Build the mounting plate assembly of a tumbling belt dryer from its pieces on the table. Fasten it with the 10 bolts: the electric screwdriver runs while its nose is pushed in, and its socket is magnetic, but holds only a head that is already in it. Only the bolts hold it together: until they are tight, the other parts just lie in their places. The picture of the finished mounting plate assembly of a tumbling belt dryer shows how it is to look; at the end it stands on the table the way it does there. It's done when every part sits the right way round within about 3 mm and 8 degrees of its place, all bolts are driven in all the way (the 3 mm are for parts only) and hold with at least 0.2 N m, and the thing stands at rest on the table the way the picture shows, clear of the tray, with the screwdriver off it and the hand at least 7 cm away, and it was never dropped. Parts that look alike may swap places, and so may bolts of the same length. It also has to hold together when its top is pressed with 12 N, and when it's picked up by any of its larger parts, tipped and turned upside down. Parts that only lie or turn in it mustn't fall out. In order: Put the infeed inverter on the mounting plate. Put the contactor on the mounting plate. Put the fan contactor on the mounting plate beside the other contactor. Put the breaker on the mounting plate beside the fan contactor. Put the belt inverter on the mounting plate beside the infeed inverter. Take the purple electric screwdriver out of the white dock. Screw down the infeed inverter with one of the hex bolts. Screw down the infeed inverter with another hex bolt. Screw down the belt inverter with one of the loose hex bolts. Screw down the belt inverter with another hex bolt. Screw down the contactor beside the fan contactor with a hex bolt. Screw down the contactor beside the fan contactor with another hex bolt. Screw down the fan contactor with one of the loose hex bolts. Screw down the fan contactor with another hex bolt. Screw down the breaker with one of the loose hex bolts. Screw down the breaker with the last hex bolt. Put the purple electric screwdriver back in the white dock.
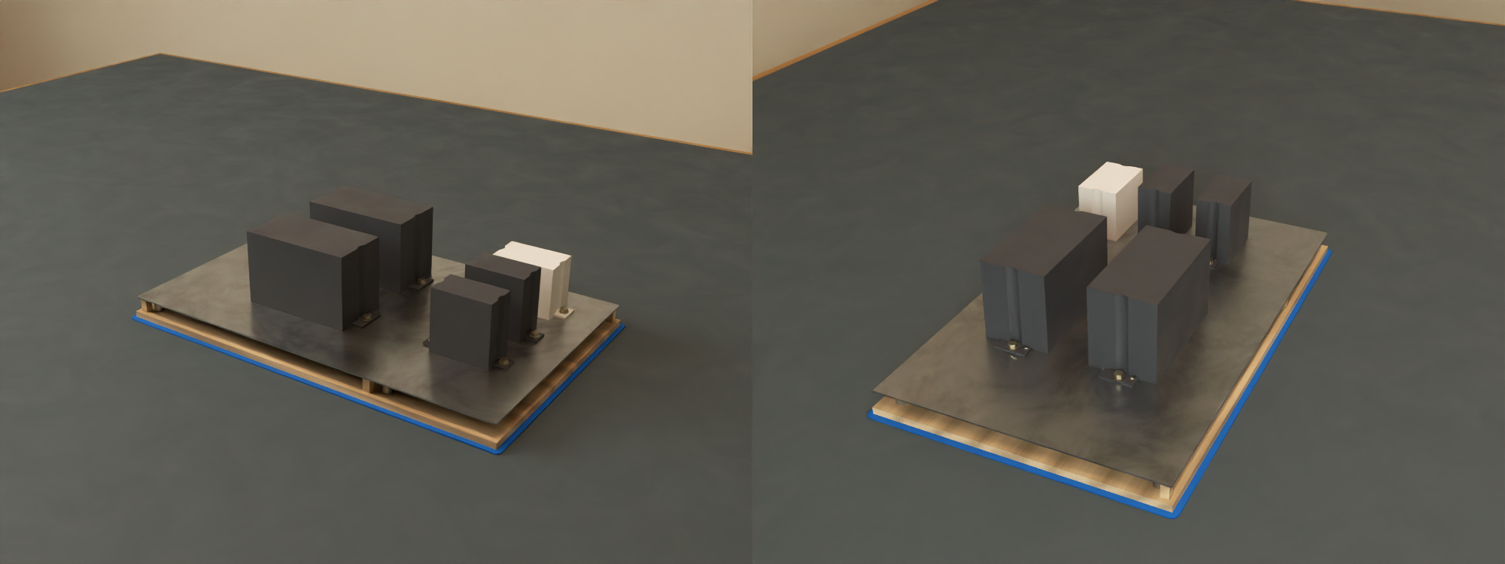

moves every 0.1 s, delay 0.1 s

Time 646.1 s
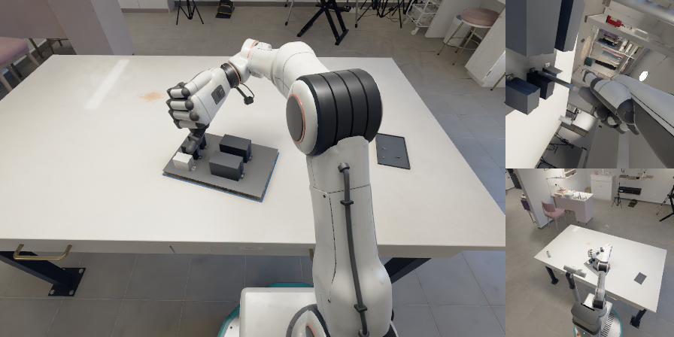C551 R443604383405530506495503400000t593635613i530546597m508545581r484545574l459559563e528550316 E500550

R506472496501500499500
R512471492505498497500
R523476484511496494500
R532485478517493491500
R537499474520490488500
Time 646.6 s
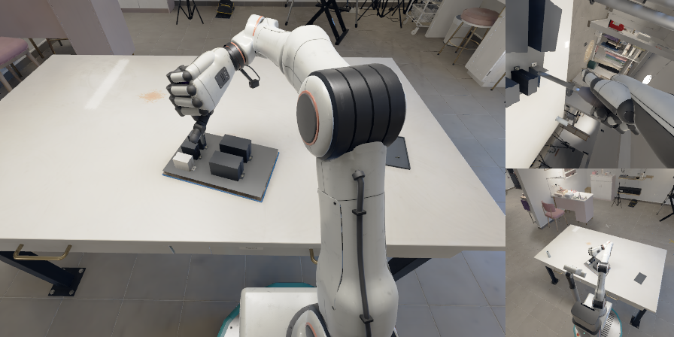C551 R449592380406533506498512401000t593635613i530546597m508545581r484545574l459559563e531544309 E500550

R539510474520488486500
R542514475519485486500
R544516476517483486500
R545517478515483486500
R545517480513483486500
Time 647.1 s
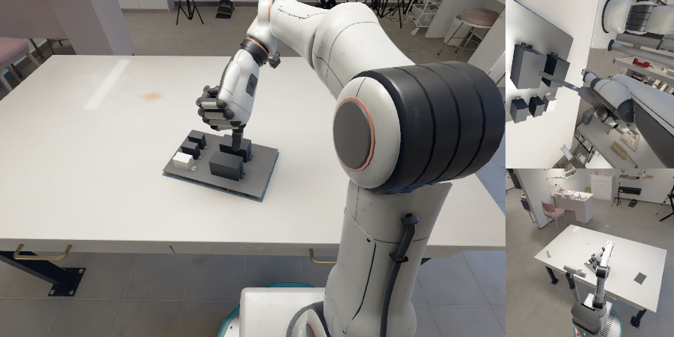C550 R474598365414551500527547416000t593635613i530546597m508545581r484545574l459559563e537534288 E500550

R546517482511482486500
R546516484509482487500
R548515486507481487500
R550513489506481487500
R550512491505481487500
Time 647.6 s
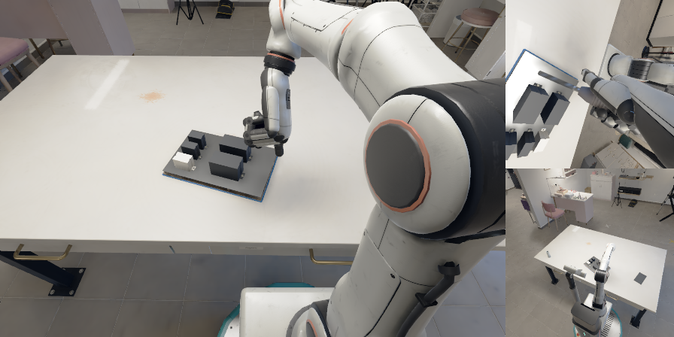C550 R496607357426566488557553437000t593635613i530546597m508545581r484545574l459559563e539532280 E500550

R550511492504482488500
R551510493503482488500
R552508495503481488500
R552506497502481488500
R552505499500481488500
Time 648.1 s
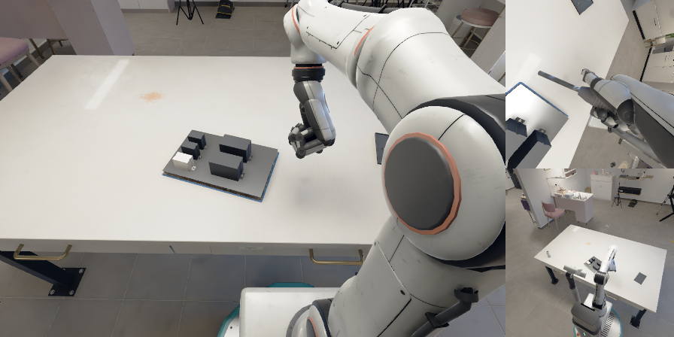C550 R524613353446580473583544465000t593635613i530546597m508545581r484545574l459559563e540531275 E500550

R551503500499482488500
R551501502498482488500
R552499504497481488500
R551498506496481488500
R549497508496481488500
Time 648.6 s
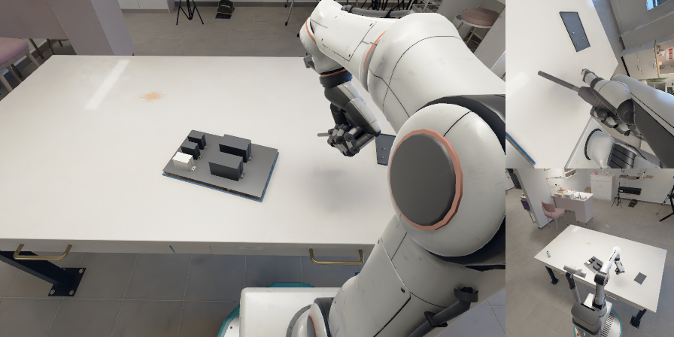C550 R553615352473586456596528494000t593635613i530546597m508545581r484545574l459559563e541531276 E500550

R549496509495481488500
R549494511494481488500
R549492513492481488500
R549490516491481488500
R547489518490482488500
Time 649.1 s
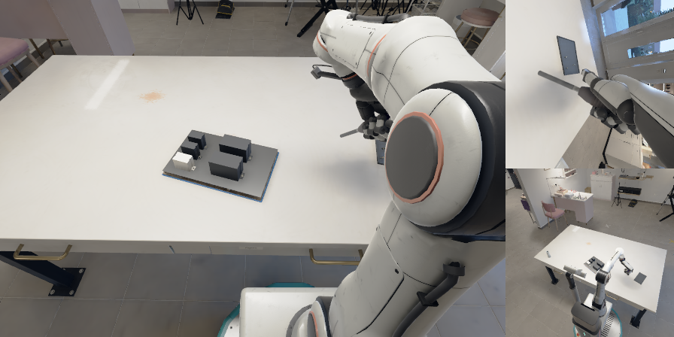C550 R581612357506581442596511525000t593635613i530546597m508545581r484545574l459559563e542532281 E500550

R545489520489482487500
R543489523488481486500
R542488526487481486500
R541489528485481486500
R536491528484482486500
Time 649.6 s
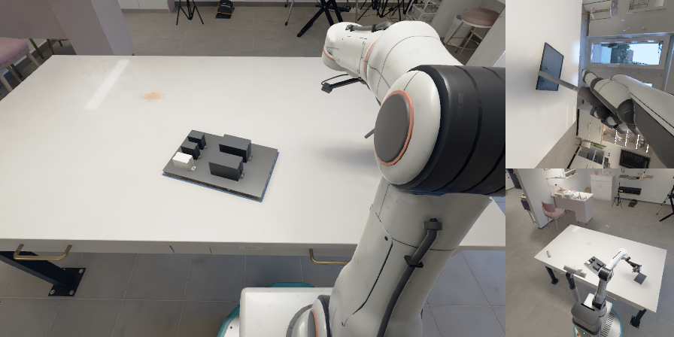C550 R607606368542561433584500554000t593635613i530546597m508545581r484545574l459559563e544535291 E500550

R531495527485484487500
R524501524487487489500
R516508517491490492500
R507513508496494496500
R502513501
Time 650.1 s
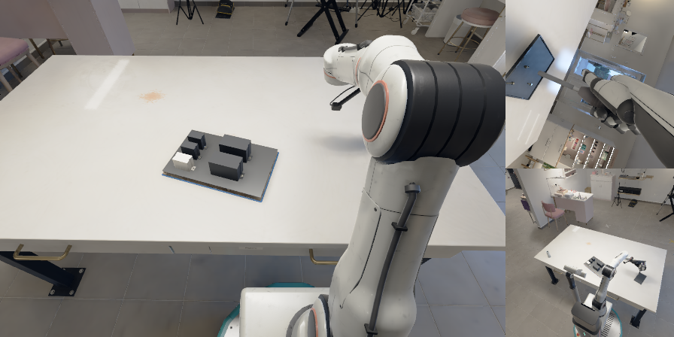C551 R623604381568532434570502572000t593635613i530546597m508545581r484545574l459559563e546540303 E500550

R500510499
R500505500
R500501500
hold
hold
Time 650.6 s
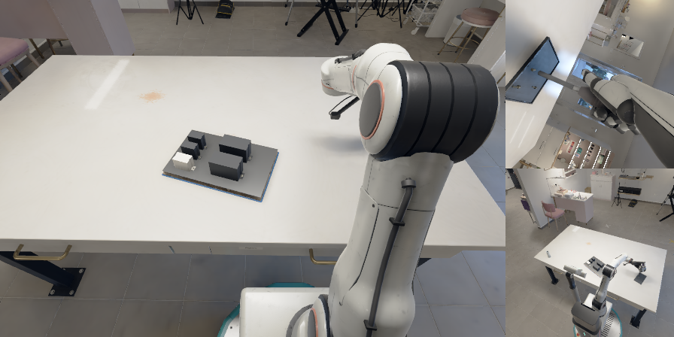C550 R624608382570530435568502574000t593635613i530546597m508545581r484545574l459559563e547541304 E500550

R500499499501500502500
hold
hold
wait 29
R500499499
R499501499
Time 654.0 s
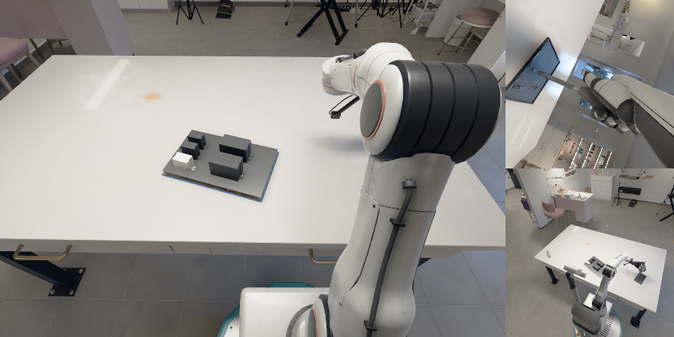C550 R624609382569531435568502574000t593635613i530546597m508545581r484545574l459559563e547541304 E500550

R499502499
R499504499
R499503499
R499502499
hold
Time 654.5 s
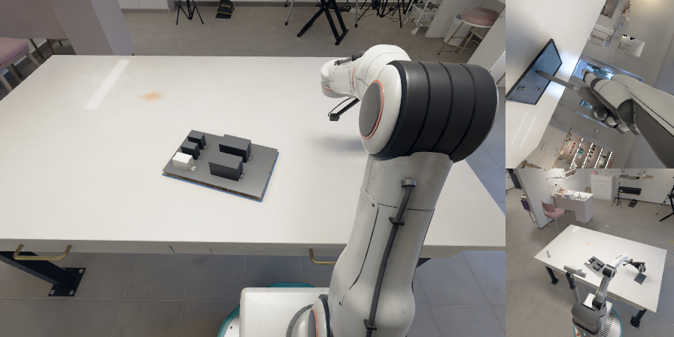C551 R623611382569531435568502574000t593635613i530546597m508545581r484545574l459559563e547541305 E500550

R500500499
R500500499
R500500499
R500500500
R500500500
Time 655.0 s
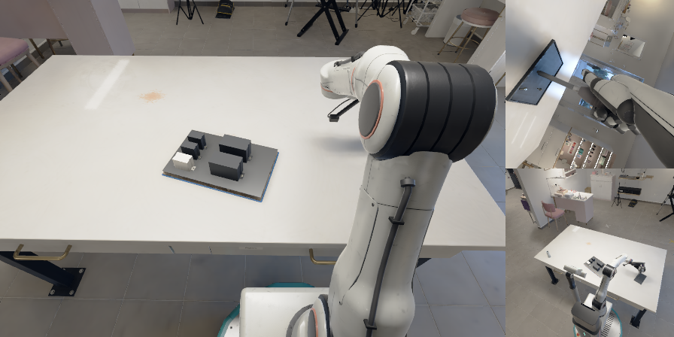C550 R623611382569531435568502574000t593635613i530546597m508545581r484545574l459559563e547541305 E500550

R500500499
R500499499
hold
hold
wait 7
R501499500501499500500
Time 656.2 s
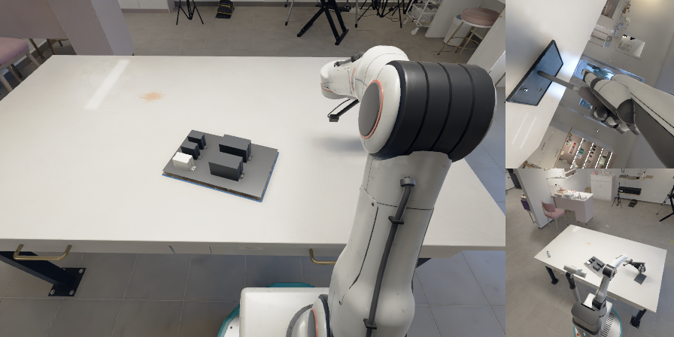C550 R624612382569531435568502574000t593635613i530546597m508545581r484545574l459559563e547541305 E500550

R503499501501498500500
R506499502501497500500
R509499504501495500500
R510499505500493501500
R510499505500493501500
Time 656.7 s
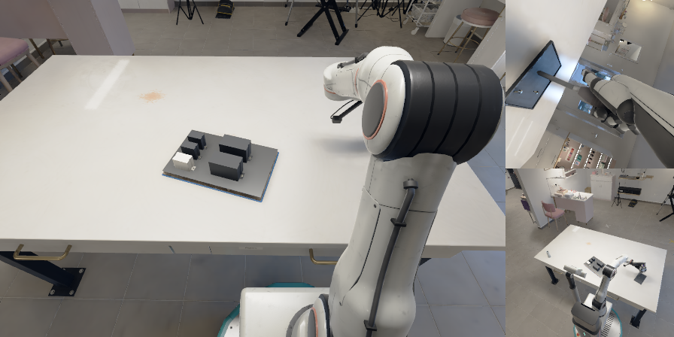C550 R627612384574532440562502578000t593635613i530545597m508545581r484545574l459559563e547541303 E500550

R511500505501493500500
R511499506501493500500
R510499506501493500500
R510499505501493500500
R510499505501493500500
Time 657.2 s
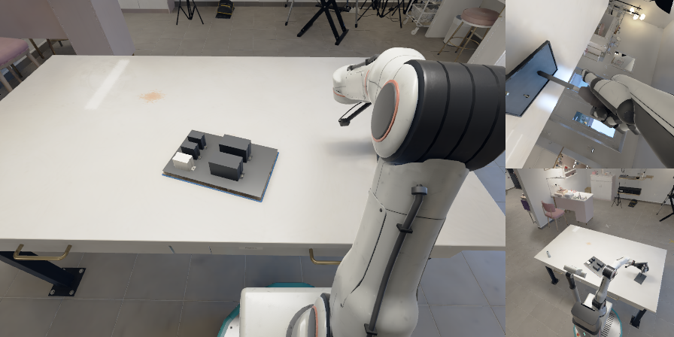C550 R633612388580532449553502585000t593635613i530545597m508545581r484545574l459559563e548540301 E500550

R511499506500493500500
R510499506500493500500
R510499505501493500500
R511499506501493500500
R511499506501493500500
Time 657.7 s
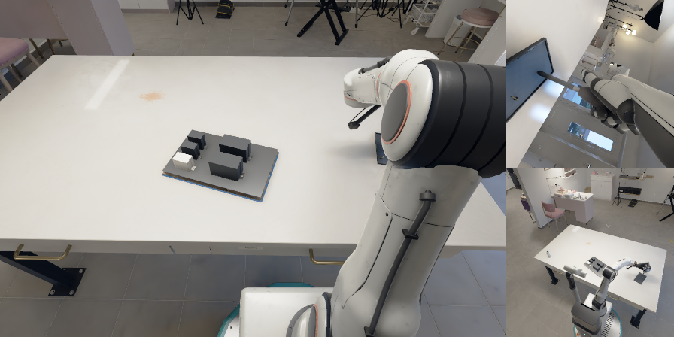C550 R639612392586532459542502591000t593635613i530545597m508545581r484545574l459559563e550538298 E500550

R510499506501493500500
R510499506501492499500
R510499506500492499500
R510499506500493500500
R510499507501493500500
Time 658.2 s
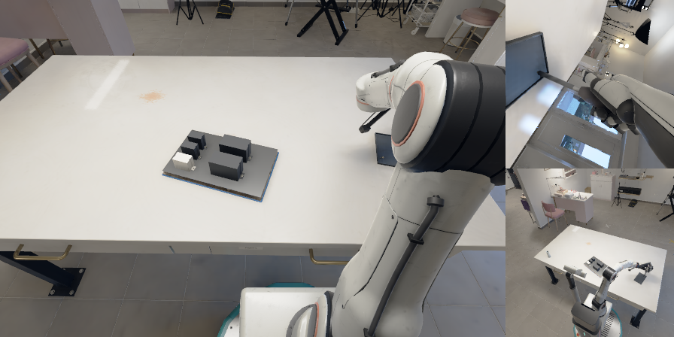C550 R645612397590532472529502596000t593635613i530545597m508545581r484545574l459559563e552538296 E500550

R510499506501493500500
R509499505501494500500
R507499503500495499500
R505499502500495499500
R504499502501496500500
